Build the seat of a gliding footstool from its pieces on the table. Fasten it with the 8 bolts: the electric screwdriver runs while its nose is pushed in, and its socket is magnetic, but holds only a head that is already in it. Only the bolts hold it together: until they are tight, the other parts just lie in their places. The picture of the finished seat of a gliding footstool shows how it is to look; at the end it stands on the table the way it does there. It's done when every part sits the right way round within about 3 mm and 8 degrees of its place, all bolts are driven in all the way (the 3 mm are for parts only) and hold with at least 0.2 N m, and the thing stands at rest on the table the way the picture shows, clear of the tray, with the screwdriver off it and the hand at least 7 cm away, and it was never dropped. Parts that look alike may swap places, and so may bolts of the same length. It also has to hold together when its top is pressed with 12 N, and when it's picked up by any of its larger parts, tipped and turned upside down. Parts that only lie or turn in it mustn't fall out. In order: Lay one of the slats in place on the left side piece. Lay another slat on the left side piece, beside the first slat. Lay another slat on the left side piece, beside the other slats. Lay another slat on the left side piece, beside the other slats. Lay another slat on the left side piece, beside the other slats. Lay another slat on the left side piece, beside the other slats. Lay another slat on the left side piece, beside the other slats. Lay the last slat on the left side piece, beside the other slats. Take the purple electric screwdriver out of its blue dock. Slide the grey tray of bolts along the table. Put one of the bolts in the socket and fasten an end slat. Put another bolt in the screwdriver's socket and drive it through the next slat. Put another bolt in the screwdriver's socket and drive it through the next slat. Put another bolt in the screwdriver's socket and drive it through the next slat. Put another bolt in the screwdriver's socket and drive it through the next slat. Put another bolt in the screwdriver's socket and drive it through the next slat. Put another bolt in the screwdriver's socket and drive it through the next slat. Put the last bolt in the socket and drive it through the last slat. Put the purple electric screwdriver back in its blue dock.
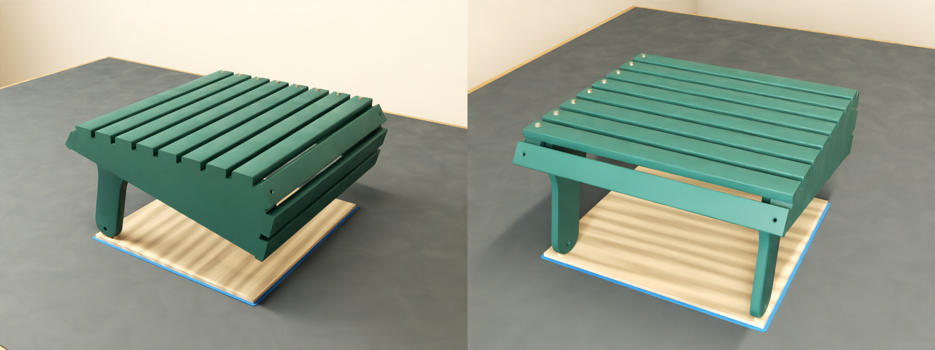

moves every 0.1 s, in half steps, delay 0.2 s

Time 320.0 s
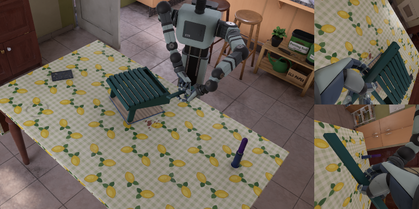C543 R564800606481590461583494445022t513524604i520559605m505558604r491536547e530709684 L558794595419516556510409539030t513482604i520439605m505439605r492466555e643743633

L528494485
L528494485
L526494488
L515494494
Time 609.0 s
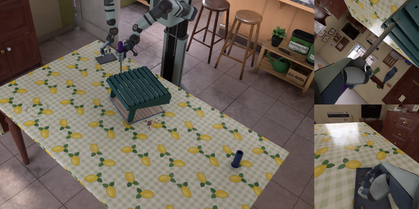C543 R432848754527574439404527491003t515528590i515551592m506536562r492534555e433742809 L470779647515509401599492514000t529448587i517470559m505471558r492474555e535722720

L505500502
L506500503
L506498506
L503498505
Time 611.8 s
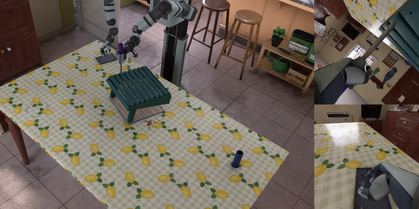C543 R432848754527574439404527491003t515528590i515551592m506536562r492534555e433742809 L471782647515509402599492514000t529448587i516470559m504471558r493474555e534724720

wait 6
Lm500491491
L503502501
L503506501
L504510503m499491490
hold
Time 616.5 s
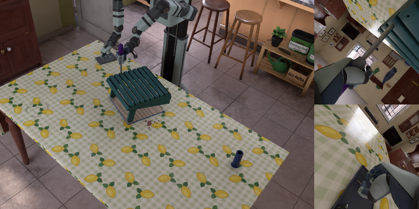C543 R431853752500600500413500450003t515528590i515551592m506536562r492534555e454738782 L471784647515510402599493514000t529448587i516470559m505471558r492474555e530724723

L502510504
hold
hold
hold
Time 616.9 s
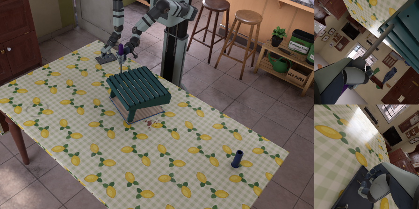C543 R431853752500600500413500450003t515528590i515551592m506536562r492534555e454738783 L471784647515510402599493514000t529448587i516470559m505471558r492474555e530724723

hold
hold
hold
Lr500491489
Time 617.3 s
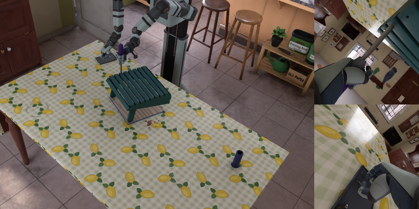C543 R431853752500600500413500450003t515528590i515551592m506536562r492534555e454738783 L471784647515510402599493514000t529448587i516470559m505471558r492474555e530724723

L501510502
hold
hold
L502508504
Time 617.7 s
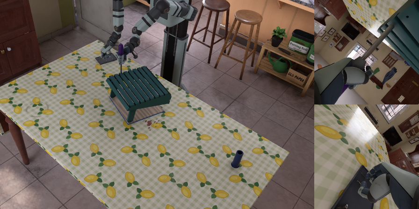C543 R431853752500600500413500450003t515528590i515551592m506536562r492534555e454738783 L471784647515510402599493514000t529448587i516470559m505471558r493474555e530725723

hold
hold
L502510504m499491491r499491489
hold
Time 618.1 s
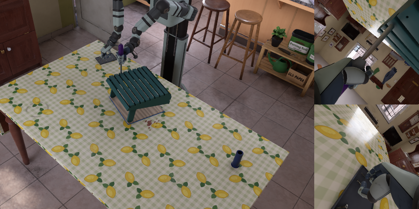C543 R431853752500600500413500450003t515528590i515551592m506536562r492534555e454738783 L471784647515510402599493514000t529448587i516470559m505471558r493474555e530725723

hold
hold
hold
Li502492488m501491490
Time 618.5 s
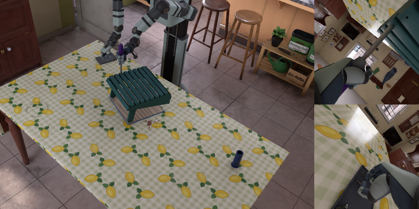C543 R431853752500600500413500450003t515528590i515551592m506536562r492534555e454738783 L471784647515510402599493514000t529448587i516470559m504471559r492474555e530725723

hold
hold
L502510504
hold
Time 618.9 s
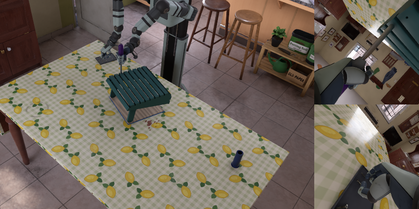C543 R431853752500600500413500450003t515528590i515551592m506536562r492534555e454738783 L471784647515510402599493514000t529448587i517470559m505471558r492474554e530725723

hold
Lm500491491
hold
hold
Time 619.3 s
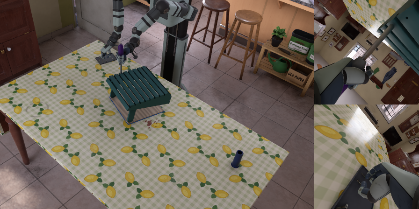C543 R431853752500600500413500450003t515528590i515551592m506536562r492534555e454738783 L471784647515510402599493514000t529448587i517470559m505471558r492474554e530725723

Li501491489
hold
hold
hold
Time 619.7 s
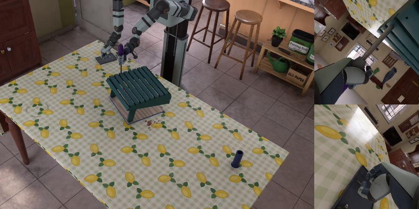C543 R431853752500600500413500450003t515528590i515551592m506536562r492534555e454738783 L471784647515510402599493514000t529448587i517470559m505471558r492474554e530725723

hold
hold
Lm500491491
hold
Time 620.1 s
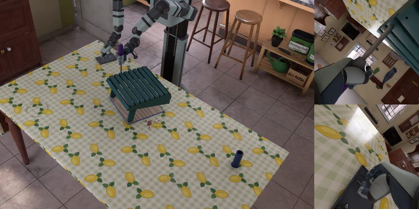C543 R431853752500600500413500450003t515528590i515551592m506536562r492534555e454738783 L471784647515510402599493514000t529448587i517470559m505471558r492474554e530725723

hold
hold
hold
hold
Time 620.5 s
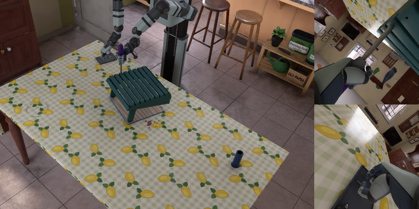C543 R431853752500600500413500450003t515528590i515551592m506536562r492534555e454738783 L471784647515510402599493514000t529448587i517470559m505471558r492474554e530725723

hold
hold
hold
hold
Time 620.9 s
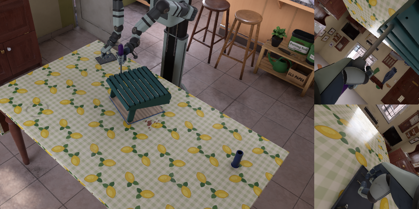C543 R431853752500600500413500450003t515528590i515551592m506536562r492534555e454738783 L471784647515510402599493514000t529448587i517470559m505471558r492474554e530725723

hold
hold
hold
hold
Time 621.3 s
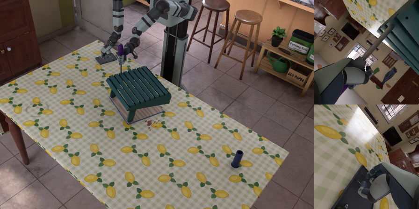C543 R431853752500600500413500450003t515528590i515551592m506536562r492534555e454738783 L471784647515510402599493514000t529448587i517470559m505471558r492474554e530725723

hold
hold
hold
hold
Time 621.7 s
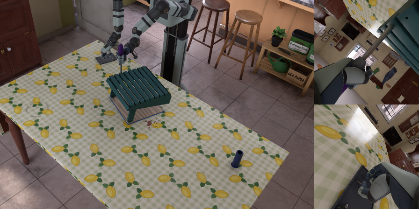C543 R431853752500600500413500450003t515528590i515551592m506536562r492534555e454738783 L471784647515510402599493514000t529448587i517470559m505471558r492474554e530725723

hold
hold
hold
Li501492488
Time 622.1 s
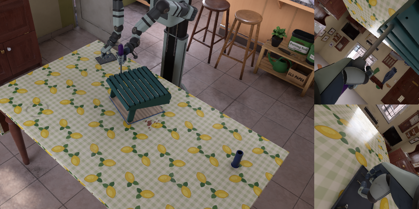C543 R431853752500600500413500450003t515528590i515551592m506536562r492534555e454738783 L471784647515510402599493514000t529448587i517470559m505471558r492474554e530725723

hold
R500504500t499501500i500499500
R500510500500498500500t500504498i501496498m500500499r500500499
R499514498t501508496i502492496m500500497r500500497
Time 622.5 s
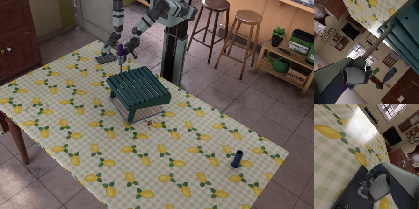C543 R431853752500600500413500450003t515528590i515551592m506536562r492534555e454738783 L471784647515510402599493514000t529448587i516470559m505471558r492474554e530725723

R499516498t500499501i500500501m499500500r500500501
R500514500i499503502m500500501r500500501
R500512500
R500510500
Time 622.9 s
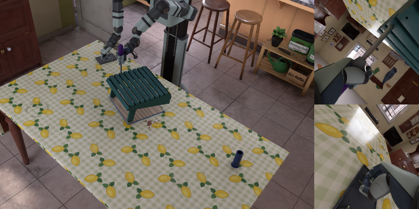C543 R431855752500600500414500449000t515533588i516546589m505536561r492534554e454740782 L471784647515510402599493514000t529448587i516470559m505471558r492474554e530725723

R502508499
R502506499
R503506501
R501506502
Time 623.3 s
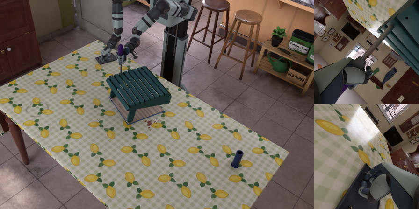C543 R431858752500600500414500449002t515529591i515550592m506536562r492534555e454743782 L471784647515510402599493514000t529448587i516470559m505471558r492474554e530725723

R501506502
R500504500
hold
hold
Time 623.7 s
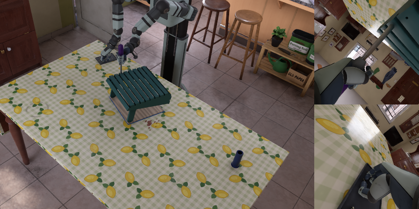C543 R431859752500600500414500449002t515529591i515550591m506536562r492534555e454744781 L471784647515510402599493514000t529448587i516470559m505471558r492474554e530725723

L501510502
hold
hold
Rt500502500i500500501
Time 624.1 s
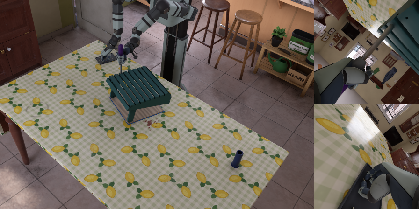C543 R431859752500600500414500449002t515529590i515549591m506536562r492534555e454744781 L471784647515510402599493514000t529448587i516470559m505471558r492474554e530725723

Rt500503499i500499500
Rt501505498i501496499m500500498r500500498
Rt501505498i501496498m500500497
Rr500500497
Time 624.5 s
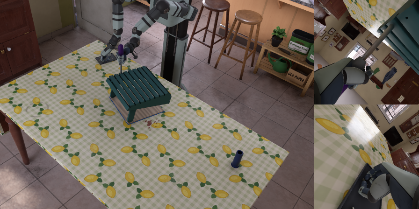C543 R431859752500600500414500449000t515530590i515549591m506536562r492534555e454744781 L471784647515510402599493514000t529448587i516470559m505471558r492474554e530725723

Rm500500497
R503502501t500501500i500499500r500500498
Rm500500497r500500498
Lr500491488
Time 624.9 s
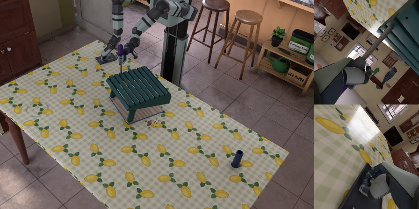C543 R431859752500600500414500449000t515534589i516546590m506536559r492534552e454744781 L471784647515510402599493514000t529448587i516470559m505471558r492474555e530725723

Rm500501498r500501498
R501504502
hold
hold
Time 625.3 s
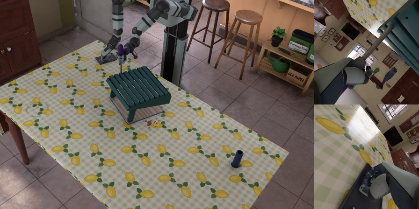C543 R431859752500600500414500449000t515534589i516546590m506537556r492534550e454744781 L471784647515510402599493514000t529448587i516470559m505471558r493474554e530725723

R503502501t500502499i500498500r500501499
Rt500503499m500500499
Ri500497500m500500498r500501498
hold
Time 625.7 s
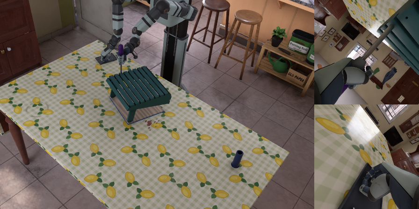C543 R431859752500600500414500449000t515534589i516546590m506537555r492535549e454744781 L471784647515510402599493514000t529448587i516470559m505471558r493474554e530725723

Lm500491492
hold
Lr499491488
Rt500503499 Lm500491491
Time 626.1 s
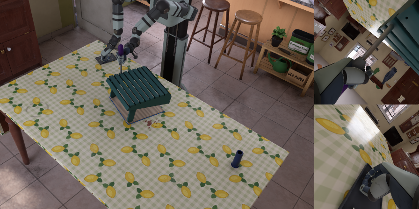C543 R431859752500600500414500449000t515534589i516546590m506537553r492536547e454744781 L471784647515510402599493514000t529448587i516470559m505471559r493474554e530725723

hold
R501500502 L502506504
R501498502m500501499 L502502504
R501496502i501496499 L502496504
